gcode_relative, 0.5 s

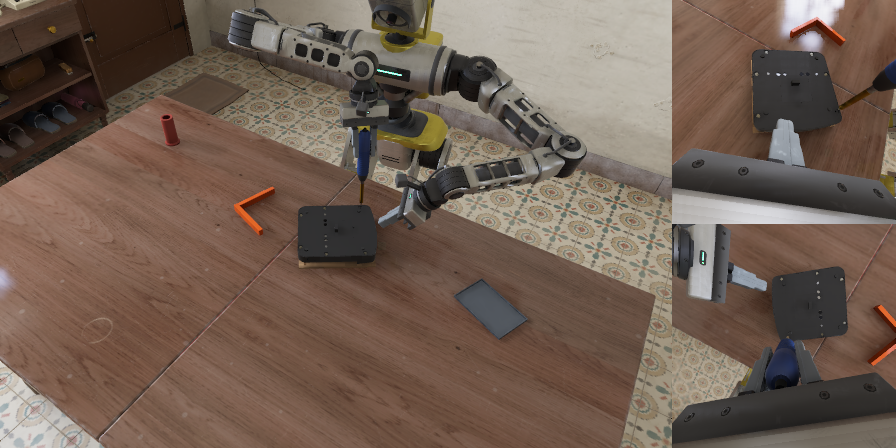R 329 22 996, 22 14 -96, 52 -85 -1, 30. L 424 120 876, 12 -66 -74, -99 -17 0, 0. Base. Camera 1298 362 1748, -66 -28 -70, -40 92 1

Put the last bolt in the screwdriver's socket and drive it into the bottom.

T1 G91 G1 X-4.0 Y-3.0 Z-10.7 A0.0 B0.0 C0.0 S0.1
